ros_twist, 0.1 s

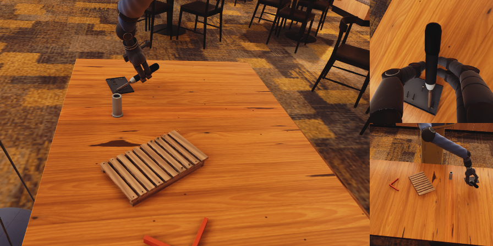R 785 188 67, 38 25 -89, 13 -97 -21, 23, tips 0 -23 176, 15 22 178, -15 22 177. Base. Camera 274 -962 708, 46 67 -58, 86 -50 10

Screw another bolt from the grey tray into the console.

twist: {linear: {x: -0.006, y: -0.002, z: -0.003}, angular: {x: 0.00, y: 0.00, z: 0.00}}
gripper: {position: 0.008}
thumb: {thumb_x: 0.000, thumb_y: 0.000, thumb_z: 0.000}
index: {index_x: 0.000, index_y: 0.000, index_z: 0.000}
middle: {middle_x: 0.000, middle_y: 0.000, middle_z: 0.000}
cmd_vel: {linear: {x: 0.000, y: 0.000}, angular: {z: 0.00}}
